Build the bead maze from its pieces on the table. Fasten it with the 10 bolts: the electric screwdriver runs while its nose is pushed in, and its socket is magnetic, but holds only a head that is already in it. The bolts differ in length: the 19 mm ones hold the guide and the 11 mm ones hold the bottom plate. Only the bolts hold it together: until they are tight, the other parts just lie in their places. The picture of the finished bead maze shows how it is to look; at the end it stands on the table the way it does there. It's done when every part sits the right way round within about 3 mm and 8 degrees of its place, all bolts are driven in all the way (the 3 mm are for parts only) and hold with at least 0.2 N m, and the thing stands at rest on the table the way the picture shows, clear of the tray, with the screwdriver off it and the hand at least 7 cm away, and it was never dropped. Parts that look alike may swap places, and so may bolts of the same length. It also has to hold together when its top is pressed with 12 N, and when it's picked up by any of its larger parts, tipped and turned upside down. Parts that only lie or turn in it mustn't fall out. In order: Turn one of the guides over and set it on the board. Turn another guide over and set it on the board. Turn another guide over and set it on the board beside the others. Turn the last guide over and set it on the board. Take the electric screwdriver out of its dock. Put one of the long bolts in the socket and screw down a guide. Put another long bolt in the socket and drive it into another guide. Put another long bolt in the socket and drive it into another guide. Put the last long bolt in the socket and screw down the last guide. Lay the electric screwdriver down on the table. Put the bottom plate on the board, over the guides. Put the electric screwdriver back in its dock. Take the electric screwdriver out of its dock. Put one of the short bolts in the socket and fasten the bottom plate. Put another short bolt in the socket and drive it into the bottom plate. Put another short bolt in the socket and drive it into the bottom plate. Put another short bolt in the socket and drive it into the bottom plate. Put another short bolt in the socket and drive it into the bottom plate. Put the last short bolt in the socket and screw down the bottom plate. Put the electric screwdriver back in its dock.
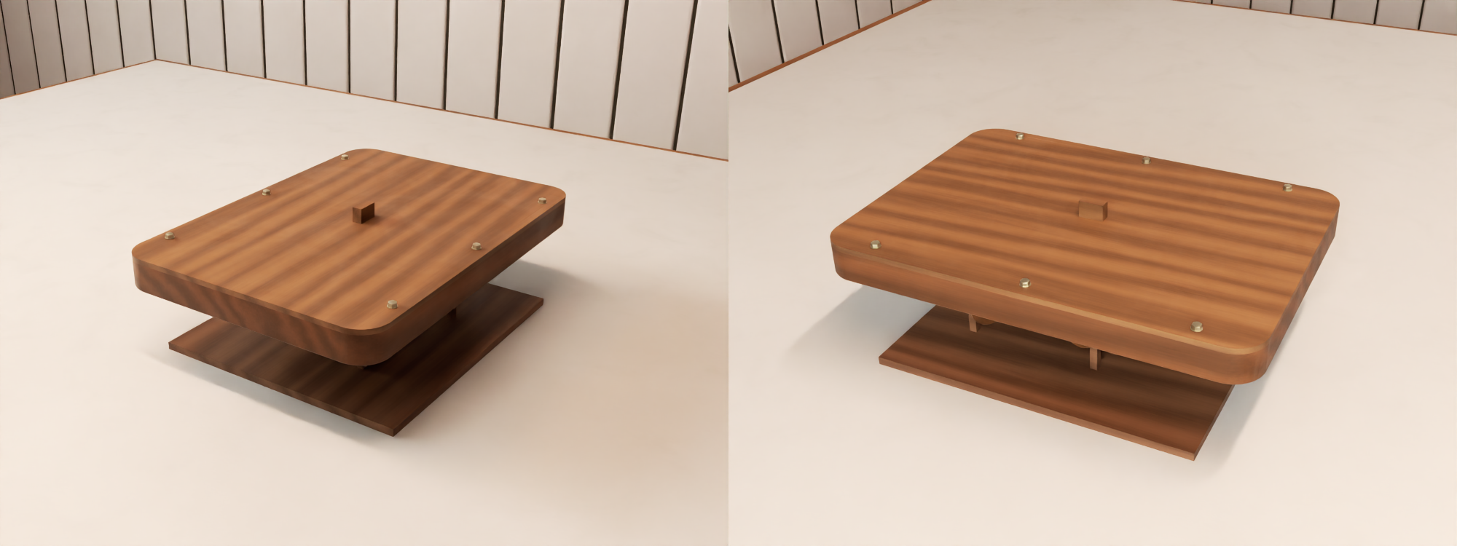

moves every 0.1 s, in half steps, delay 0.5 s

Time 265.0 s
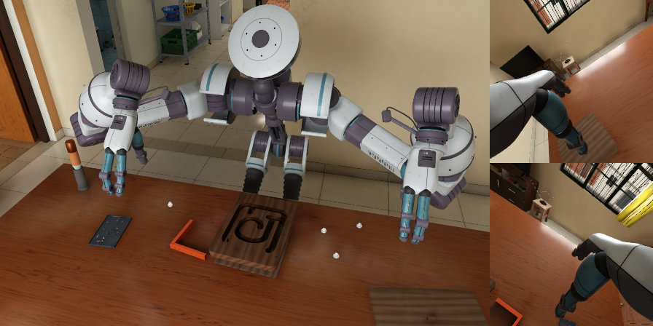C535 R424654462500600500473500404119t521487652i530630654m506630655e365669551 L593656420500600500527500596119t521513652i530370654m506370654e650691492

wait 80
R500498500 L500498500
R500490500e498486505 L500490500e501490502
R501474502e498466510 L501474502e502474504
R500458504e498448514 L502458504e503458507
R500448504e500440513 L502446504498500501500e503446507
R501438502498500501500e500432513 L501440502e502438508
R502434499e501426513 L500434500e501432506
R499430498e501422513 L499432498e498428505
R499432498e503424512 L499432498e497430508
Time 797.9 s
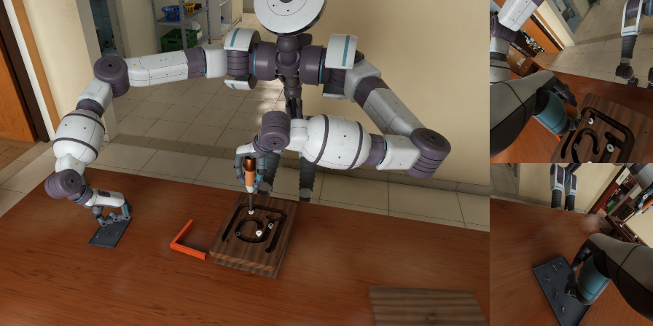C535 R386738505500600500592500539001t524543634i527574635m509554592e380636587 L504691501495599490564495423024t521467653i534423654m508422654e628659489

hold
hold
L501496497
hold
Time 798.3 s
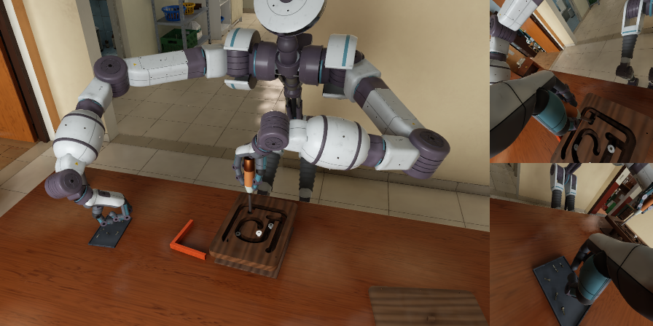C535 R386738505500600500592500539001t524543634i527574635m509554592e380636587 L503692501495599490564495423024t520467653i534423654m508422654e628660489

L504498498
hold
L502498499
hold
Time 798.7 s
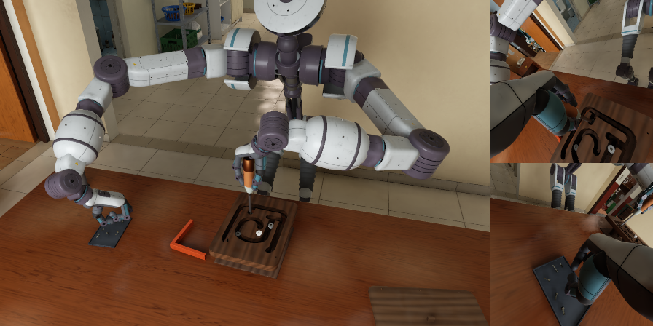C535 R386738505500600500592500539001t524543634i527574635m509554592e380636587 L503692501496599490564495423024t520467653i534423654m508422654e627660489

Lt501473492
hold
hold
hold
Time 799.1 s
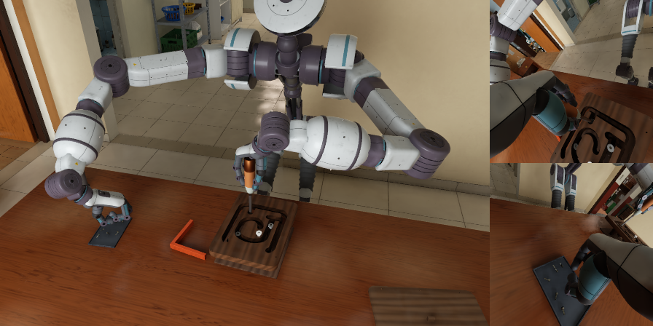C535 R386738505500600500592500539001t524543634i527574635m509554592e380636587 L503692501495599490564495423024t520467653i534423654m508422654e628660489

hold
hold
hold
Lt502473492
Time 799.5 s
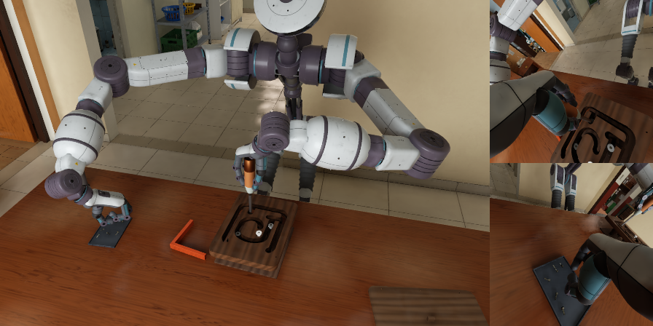C535 R386738505500600500592500539001t524543634i527574635m509554592e380636587 L503692501495599490564495423024t520467653i534423654m508422654e628660489

hold
hold
L500500500
L500504500
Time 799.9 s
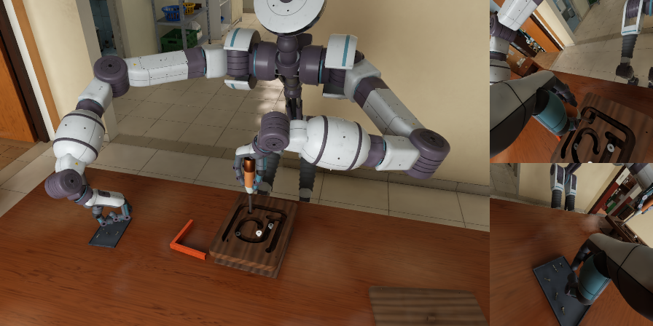C535 R386738505500600500592500539001t524543634i527574635m509554592e380636587 L503692501495599490564495423024t520467653i534423654m508422654e628660489

L499506498
L499506498
L500506500
hold
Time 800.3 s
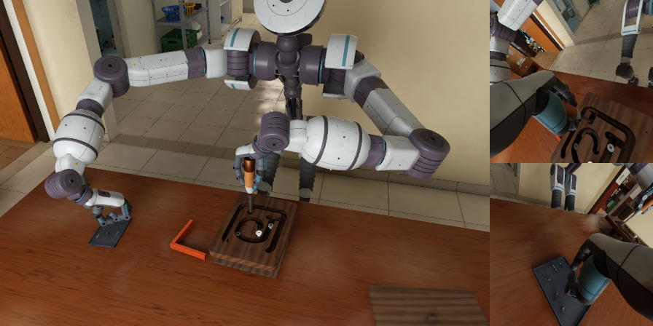C535 R386738505500600500592500539001t524543634i527574635m509554592e380636587 L503692501495599490564495423024t520467653i534423654m508422654e628660489

hold
L503502501
hold
L500500500
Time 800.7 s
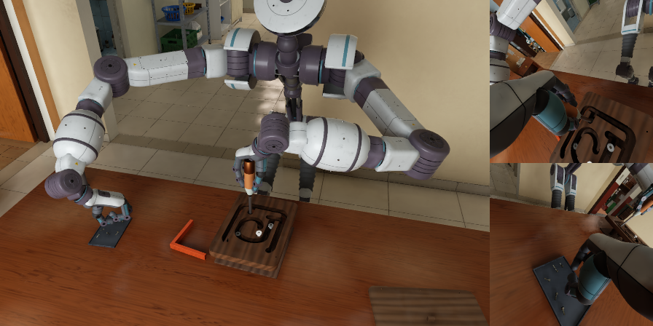C535 R386738505500600500592500539001t524543634i527574635m509554592e380636587 L503693500495599490564495423024t520467653i534423654m508422654e628660489

L499498498
L496500497
L497500499
hold
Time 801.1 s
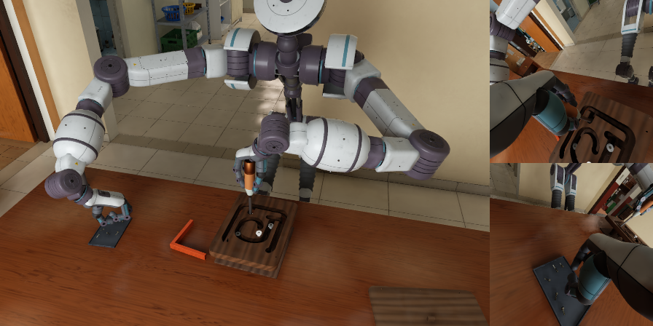C535 R386738505500600500592500539001t524543634i527574635m509554592e380636587 L503694501495599490564495423024t520467653i534423654m508422654e628661489

L499500503m500514494
L499500503
L502500504
hold
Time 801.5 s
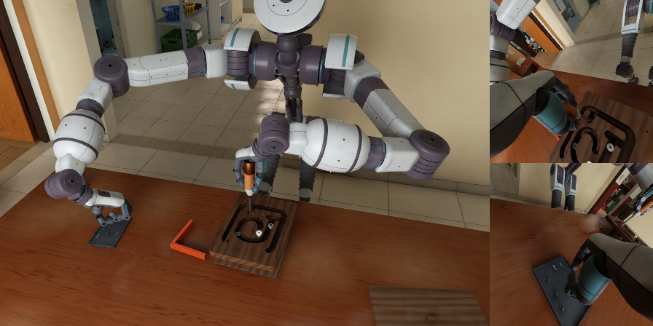C535 R386738505500600500592500539001t524543634i527574635m509554592e380636587 L503694500495599490564495423024t520467653i534423654m508422654e628661489

L503498501
L504500498
hold
L501498497
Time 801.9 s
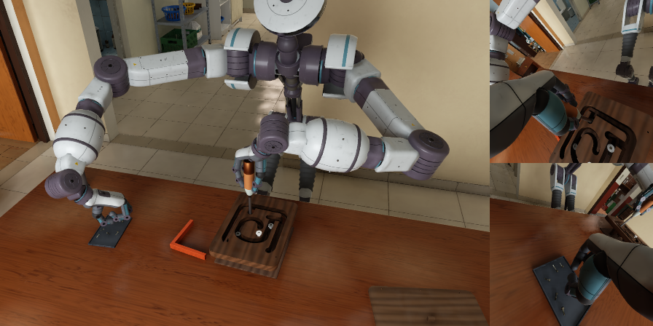C535 R386738505500600500592500539001t524543634i527574635m509554592e380636587 L503694501495599490564495423024t520467653i534423654m509422654e627661489

L498500496
L496500495
L496500500
L496500502
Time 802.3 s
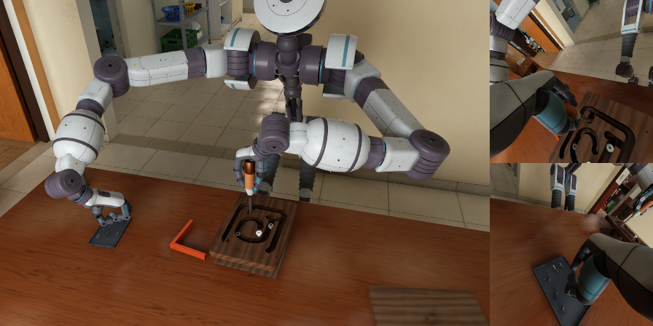C535 R386738505500600500592500539001t524543634i527574635m509554592e380636587 L503694501495599490564495423024t520467653i534423654m509422654e628661489

L497498504
L500500504
L503500505
L506500504
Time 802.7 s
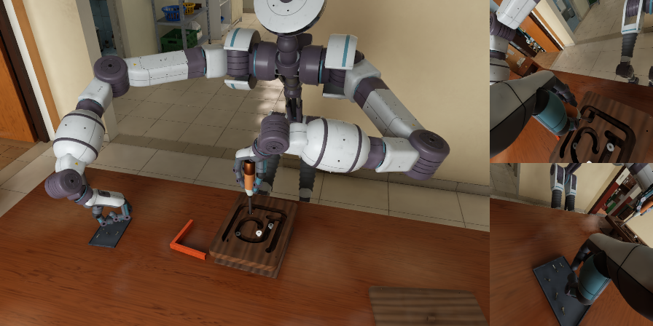C535 R386738505500600500592500539001t524543634i527574635m509554592e380636587 L503694500495599490564495423024t521467653i534423654m509422654e628661489

hold
L503498501
L501498502
hold
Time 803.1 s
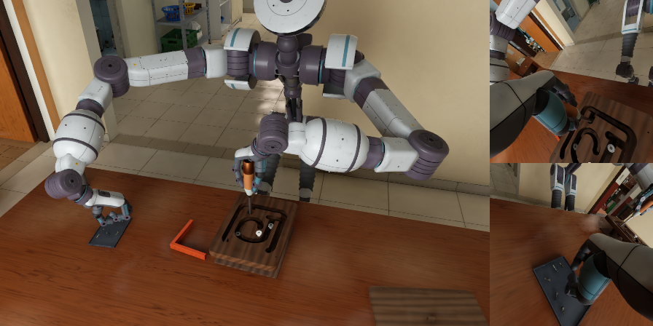C535 R386738505500600500592500539001t524543634i527574635m509554592e380636587 L503694501495599490564495423024t521467653i534423654m509422654e627661489

hold
hold
hold
Le479574512
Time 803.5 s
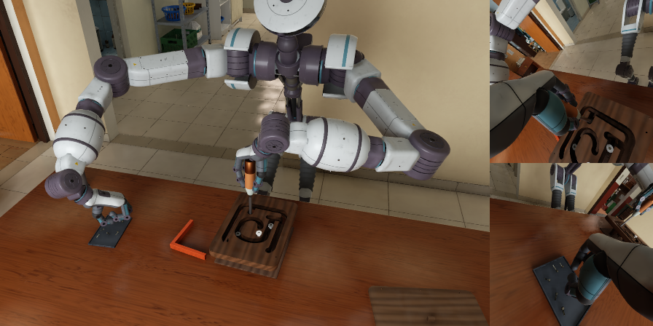C535 R386738505500600500592500539001t524543634i527574635m509554592e380636587 L503694501495599489564495423024t521467653i534423654m509422654e628661489

hold
hold
L499498498
hold
L500496500
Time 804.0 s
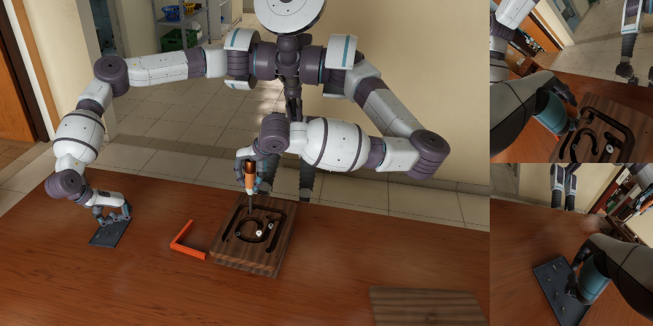C535 R386738505500600500592500539001t524543634i527574635m509554592e380636587 L503694501495599489564495423024t521467653i534423654m509422654e628661490

L499494498
L498490496
L498490496t502472491
L499492498
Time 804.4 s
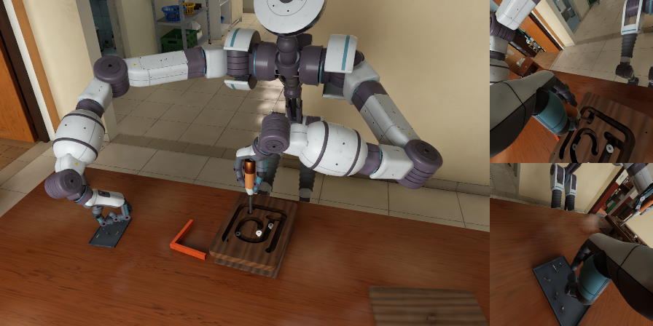C535 R386738505500600500592500539001t524543634i527574635m509554592e380636587 L503694501495599490564495423024t521467653i534423654m509422654e626670491

hold
hold
hold
hold
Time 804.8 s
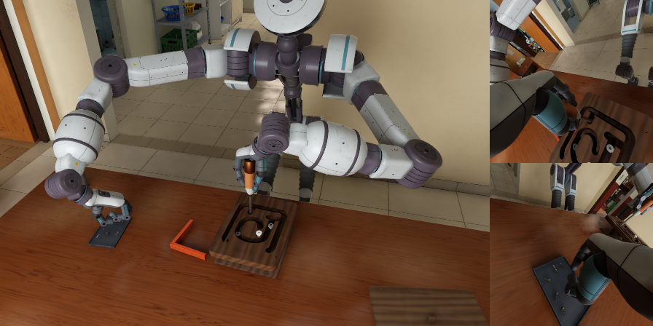C535 R386738505500600500592500539001t524543634i527574635m509554592e380636587 L503693501495599490564495423024t521467653i534423654m509422654e625670491

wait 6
L500500500
L499502498
L499504498
L500506500
hold
L502502499
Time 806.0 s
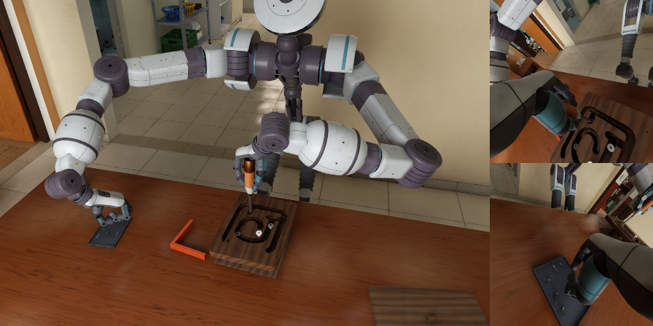C535 R386738505500600500592500539001t524543634i527574635m509554592e380636587 L503692501495599490564495423024t521467653i534423654m509422654e625669491

L502500499
L503500501
L501502502
L499500498
